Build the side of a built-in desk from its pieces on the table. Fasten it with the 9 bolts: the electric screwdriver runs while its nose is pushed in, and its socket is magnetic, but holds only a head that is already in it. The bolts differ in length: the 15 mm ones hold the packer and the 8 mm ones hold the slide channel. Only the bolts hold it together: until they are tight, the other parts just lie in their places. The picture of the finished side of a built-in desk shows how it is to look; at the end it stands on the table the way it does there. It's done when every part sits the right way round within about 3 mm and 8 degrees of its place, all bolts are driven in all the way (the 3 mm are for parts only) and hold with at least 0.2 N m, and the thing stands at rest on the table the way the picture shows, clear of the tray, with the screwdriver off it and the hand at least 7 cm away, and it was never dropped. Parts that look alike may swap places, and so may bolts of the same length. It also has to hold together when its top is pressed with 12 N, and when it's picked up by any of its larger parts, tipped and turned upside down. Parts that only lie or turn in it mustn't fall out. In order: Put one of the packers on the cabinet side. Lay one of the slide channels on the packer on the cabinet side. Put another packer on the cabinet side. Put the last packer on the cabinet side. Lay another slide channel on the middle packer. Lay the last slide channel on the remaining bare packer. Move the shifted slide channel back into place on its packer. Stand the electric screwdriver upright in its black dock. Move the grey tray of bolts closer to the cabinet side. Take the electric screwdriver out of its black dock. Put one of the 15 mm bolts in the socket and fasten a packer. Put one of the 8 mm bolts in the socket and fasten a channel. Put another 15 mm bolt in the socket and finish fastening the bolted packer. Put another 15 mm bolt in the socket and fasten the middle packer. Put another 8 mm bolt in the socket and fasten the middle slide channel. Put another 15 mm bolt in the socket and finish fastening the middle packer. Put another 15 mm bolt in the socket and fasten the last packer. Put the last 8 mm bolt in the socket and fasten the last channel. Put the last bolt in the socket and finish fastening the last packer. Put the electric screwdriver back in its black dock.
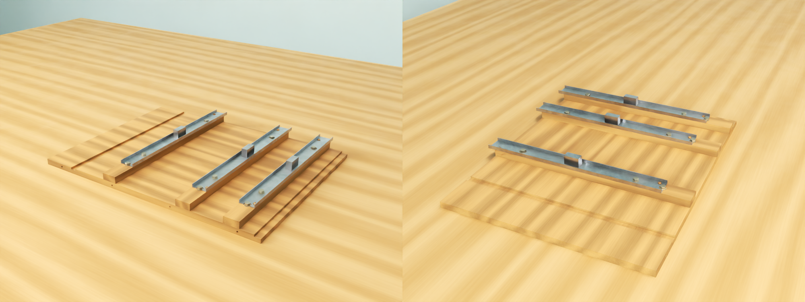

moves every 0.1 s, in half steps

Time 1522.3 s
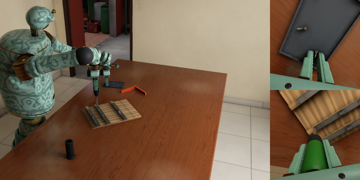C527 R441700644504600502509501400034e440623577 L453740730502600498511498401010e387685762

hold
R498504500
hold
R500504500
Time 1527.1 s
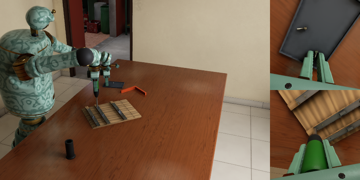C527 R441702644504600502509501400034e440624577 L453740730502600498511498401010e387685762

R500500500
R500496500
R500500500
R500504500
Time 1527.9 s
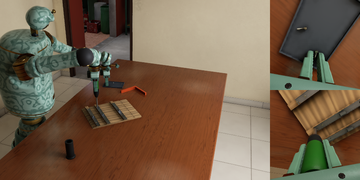C527 R441702644504600502509501400034e440624577 L453740730502600498511498401010e387685762

hold
hold
Re488454522
Le500502500
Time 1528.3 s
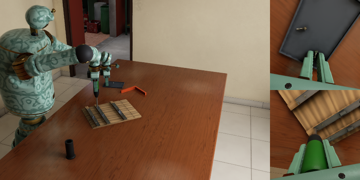C527 R441702644504600502509502400034e439621578 L453740730502600498511498401010e386684762

Re496482512
hold
L502500500500500500500
hold
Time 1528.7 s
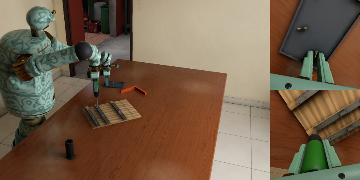C527 R441702644504600502509501400034e439618579 L453740730502600498512498401010e387685762

L500500500
hold
hold
hold
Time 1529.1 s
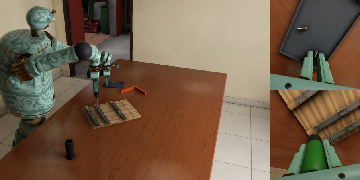C527 R441702644504600502509501400034e439618579 L453740730501600498512498401010e387685762

hold
hold
hold
hold
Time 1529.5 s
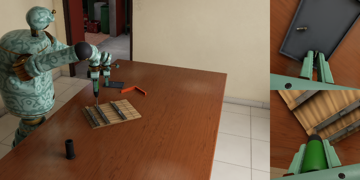C527 R441702644504600502509501400034e439618579 L453740730501600498512498401010e387685762

hold
hold
hold
hold
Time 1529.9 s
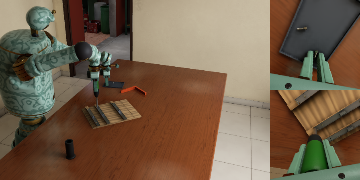C527 R441702644504600502509501400034e439618579 L453740730501600498512498401010e387685762

hold
hold
hold
hold
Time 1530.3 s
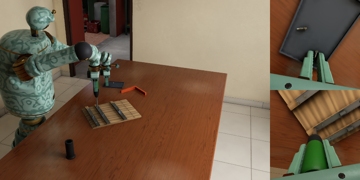C527 R441702644504600502509501400034e439618579 L453740730501600498512498401010e387685762

hold
hold
hold
hold
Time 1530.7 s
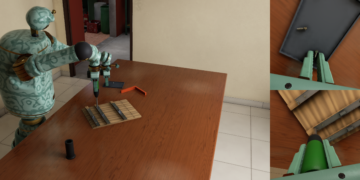C527 R441702644504600502509501400034e439618579 L453740730501600498512498401010e387685762

hold
hold
hold
hold
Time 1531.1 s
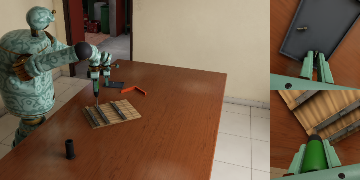C527 R441702644504600502509501400034e439618579 L453740730501600498512498401010e387685762

hold
hold
hold
hold
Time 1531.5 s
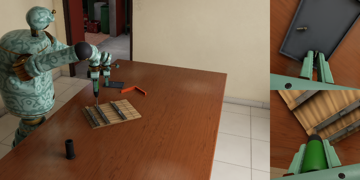C527 R441702644504600502509501400034e439618579 L453740730501600498512498401010e387685762

hold
hold
hold
hold
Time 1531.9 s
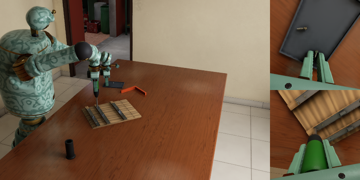C527 R441702644504600502509501400034e439618579 L453740730501600498512498401010e387685762

L500500500500500500490
R500502500
R500496500
R496496502498500498500
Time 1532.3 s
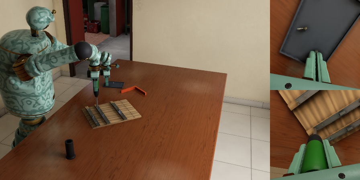C527 R441701644504600502509501400034e439618579 L453740730501600498512498401002e387685762

R492500504496500494500
R488502508492500490500 L500488500
R484500512490500486500 L498470500
R480502514488500482500 L498454492496486500500
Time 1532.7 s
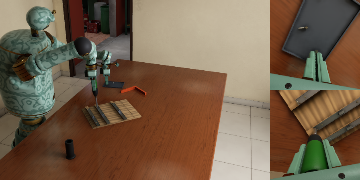C527 R438701646513599495508494401034e437614586 L452736730502600497513497401002e387684763

R480504516486500482500 L496444480490466500500
R480506516486500482500 L494454472484448500500
R478508516486500482500 L492474466478436502500
R478508516486498482500 L491490462476430506500
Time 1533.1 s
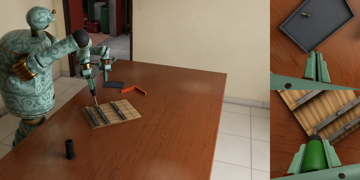C527 R435703649525596486507483402034e433609601 L452729724504599488545487412002e387679766

R480508514488498484500 L493494460476428508500
R484506512490500488500 L493496460476428510500
R488504508494500490500 L493496460476430514500
R492486506496500494500 L493494460476430516500e486506500
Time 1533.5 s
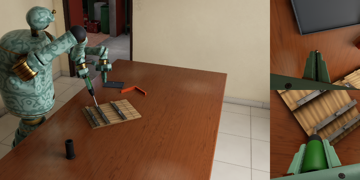C527 R431704652536590477505474404034e428607613 L450728715507596472588480456002e385679767

R498462504500500500500 L493494460474432518500
R502436506506500508500 L491494462474432522500
R506422512512500516500 L491494462474432524500
R512414520518500524500e517486426 L493494462474434526500
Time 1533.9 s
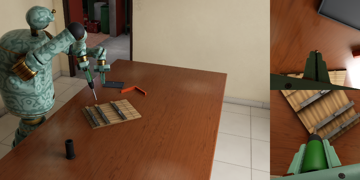C527 R432690654529594483506480402034e427601606 L448726706510590458599493508002e382680768

R514408526522500528500 L491494462472436530500
R512414524522500528500 L491494462472438532500
R510428520520500524500 L491492462472440534500
R506446516516500518500 L493492462471440538500
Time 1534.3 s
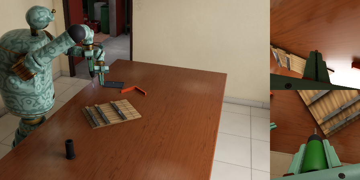C527 R435673659509600498509497400034e430600593 L446725698511583445584522550002e379681768

R504462512510500514500 L491492462471442540500
R502476506506500508500 L491492462469444542500
L491492464469446542500
R498496500 L491492462469448546500
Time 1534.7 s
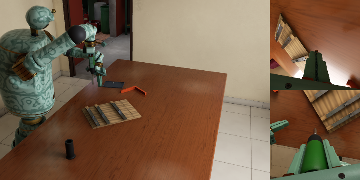C527 R435669660504600502509501400034e430601590 L444723689512573433545557569002e377682768

L491492462469450548500e488516496
L491492462469452550500
L491492462467454552500
L491490464467456554500
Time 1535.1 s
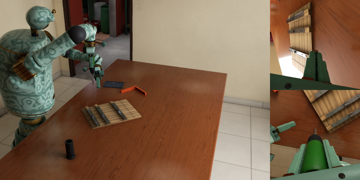C527 R435669660504600502509501400034e430601590 L442721681512562423501578563002e375685767

L491490464469460554500
L491490464469462556500
L491492464467464558500
L491492464467466560500
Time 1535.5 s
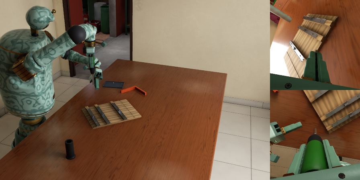C527 R435669660504600502509501400034e430601590 L440719672513546412446578533002e373687766

L491490464467468560500
L491490464467472562500
L491490464465476562500
L490490466467478562500
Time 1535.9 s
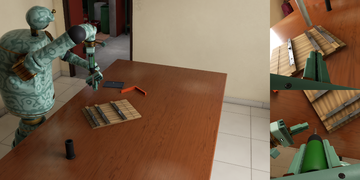C527 R435669660504600502509501400034e430601590 L438716664514530405412548502002e373690764

L490492468469480560500
L492492470471486554500
L492492474475490546500
L494494482481492536500
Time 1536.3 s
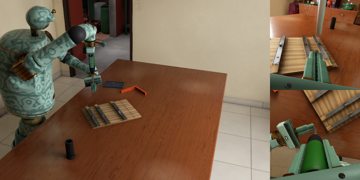C527 R435669660504600502509501400034e430601590 L437714658515516402401510487002e373693761

L496496488488496524500
L498496492494498514500
L498498496
hold
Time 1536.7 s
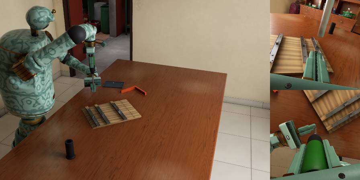C527 R435669660504600502509501400034e430601590 L437713657515514402401500485002e373694760

hold
hold
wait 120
R500502500
R498508498
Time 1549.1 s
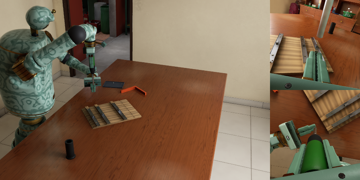C527 R435670660504600502509501400034e431601590 L437713657515514402401501485002e373694760

R498516498
R498518498
R498516500
R498512500
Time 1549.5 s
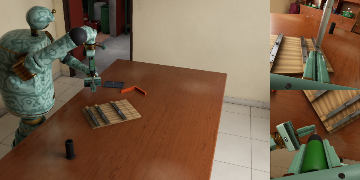C527 R435674660504600502509501400034e432603591 L437713657515514402401501485002e373694760

R498508498
R498506498
R500506500 L500498500
R500506500
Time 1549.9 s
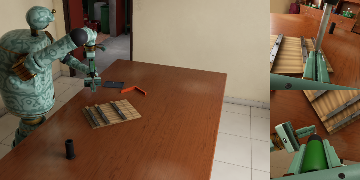C527 R435676660504600502509501400034e432604591 L437713657515514402401501485002e373694760

hold
R498500498 L498498500
R498502498
R498504500
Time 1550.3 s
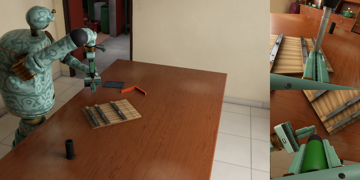C527 R435677659504600502509501400034e433605591 L437713657515514402401501485002e373694760

R498506500 L500498500498500500500
R498510500
R498512498
R498512498
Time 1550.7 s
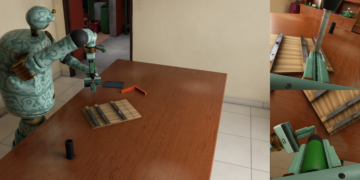C527 R435678660504600502509501400034e433605591 L437714657515514402401500485001e373694760

R500510498
R500508498
L498494498494500498500
L498494498490500498500
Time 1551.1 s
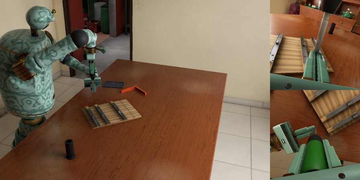C527 R435679659504600502509501400034e433606591 L437713657515512402401501485002e373695760

L498494498488500498500
L498494496486500498500
L500494496486500498500
L500494498486498498500
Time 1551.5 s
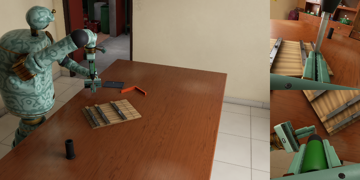C527 R435679659504600501509501400034e433606591 L437713656515504401401501485002e370698757

L498494498488498498500
L498496498492500498500
R498500500
R500498500
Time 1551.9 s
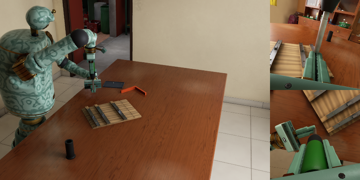C527 R435679659504600501509501400034e433606591 L437713656515500401401501485002e369701755

R500496500
R500496500
hold
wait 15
R498496500
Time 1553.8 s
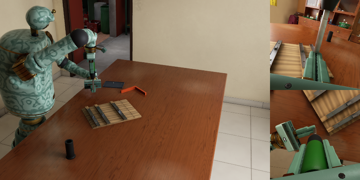C527 R435678659504600502509501400034e433605591 L437713656515499401401501485002e369701755

R498494500 L498498500500500500514
R500494500 L498500500500500500506
R500494500
L500500500
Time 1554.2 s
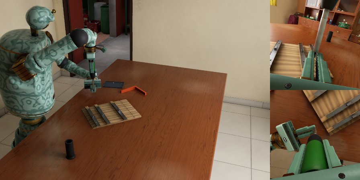C527 R435678659504600502509501400034e433605591 L437713656515499401401501485005e369701755

hold
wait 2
R498494500
R498492500
R498488500
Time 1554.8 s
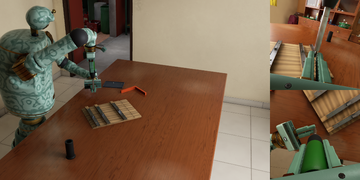C527 R435677660504600502509501400034e433605591 L437713656515499401401501485005e369701755

R500484500
R500480500
R498476500
R498480498
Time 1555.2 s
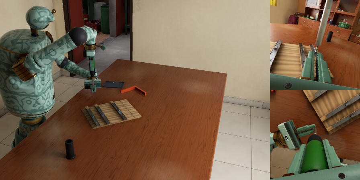C527 R435674660504600502509501400034e432603590 L437713656515499401401501485005e369701755

R500486498
R500492500
hold
hold
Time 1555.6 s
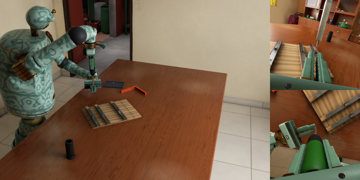C527 R435672659504600502509501400034e431602590 L437713656515499401401501485005e369701755

hold
hold
hold
hold
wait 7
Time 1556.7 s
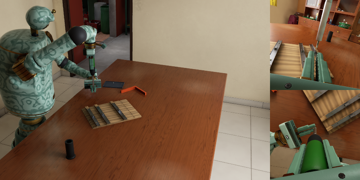C527 R435672659504600502509501400034e431602590 L437713656515499401401501485005e369701755

hold
hold
hold
hold
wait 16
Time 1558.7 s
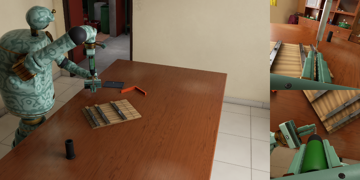C527 R435672659504600502509501400034e431602590 L437713656515499401401501485005e369701755

hold
hold
hold
hold
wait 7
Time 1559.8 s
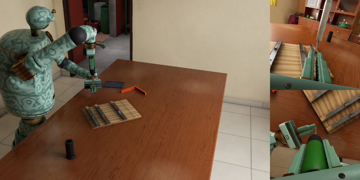C527 R435672659504600502509501400034e431602590 L437713656515499401401501485005e369701755

hold
hold
hold
hold
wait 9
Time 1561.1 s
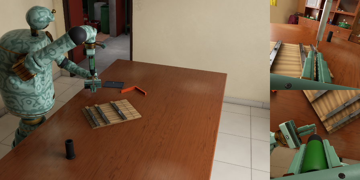C527 R435672659504600502509501400034e431602590 L437713656515499401401501485005e369701755

hold
hold
hold
hold
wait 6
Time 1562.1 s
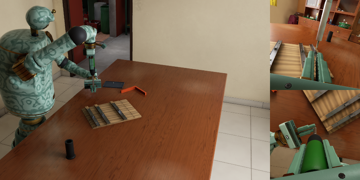C527 R435672659504600502509501400034e431602590 L437713656515499401401501485005e369701755

hold
hold
hold
hold
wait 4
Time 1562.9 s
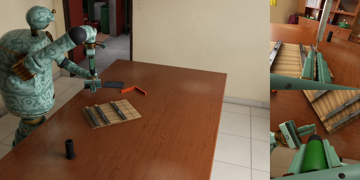C527 R435672659504600502509501400034e431602590 L437713656515499401401501485005e369701755

hold
hold
hold
hold
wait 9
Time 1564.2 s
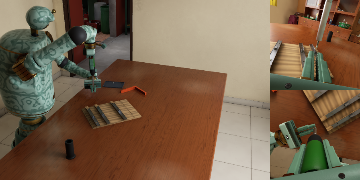C527 R435672659504600502509501400034e431602590 L437713656515499401401501485005e369701755

hold
hold
hold
hold
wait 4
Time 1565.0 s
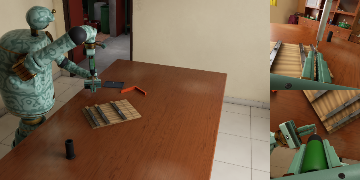C527 R435672659504600502509501400034e431602590 L437713656515499401401501485005e369701755

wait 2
R498498498
R500500486 L504500506506500492500
R502504468 L510502514514500482500
R507508446 L518504526524502468500
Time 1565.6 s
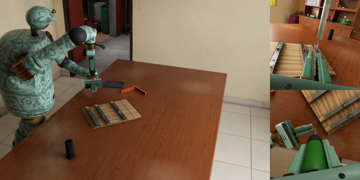C527 R435673656504600502509501400034e431602587 L438713658515503401401508485005e369700756

R511512426 L523506536533506458500
R513516412 L527508544539508451500
R515518406 L529508548541512447500
R515518402 L531508548541516447500
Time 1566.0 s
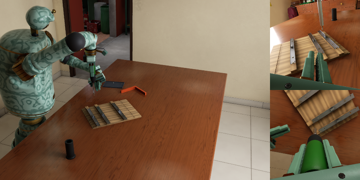C527 R438677639505600502509502400034e431605570 L444716667514524404410544498005e373694761

R515520400 L531510550543518447500
R515520400 L531510550543522449500
R515518400 L531508550543526451500
R515520402 L531508552543530453500
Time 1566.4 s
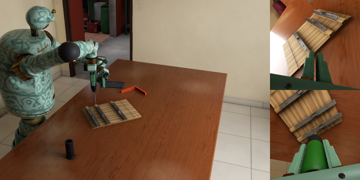C527 R442681618505600502509502400034e427610550 L451719678513547413435571529005e379688764

R515524406 L531508552541534455500
R513530422 L531508552541536457500
R509536440 L531508552541538457500
R507536462 L531508554541542461500
